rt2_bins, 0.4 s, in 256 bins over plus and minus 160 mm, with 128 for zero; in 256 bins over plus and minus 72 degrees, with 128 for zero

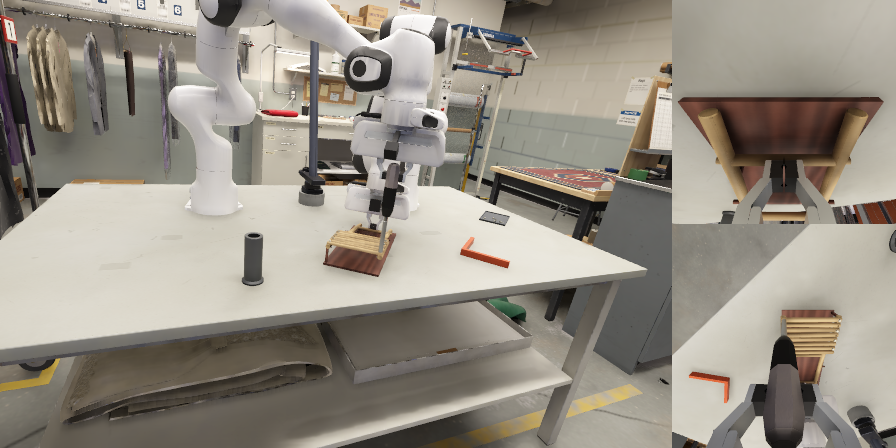R 598 -12 250, -2 0 -100, -61 -79 1, 27. L 355 92 36, 19 -15 -97, 61 79 0, 2. Camera 1292 -425 406, -87 36 -33, 35 93 10

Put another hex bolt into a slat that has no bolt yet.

0 127 127 145 128 128 128 255 128 128 128 128 128 128 236
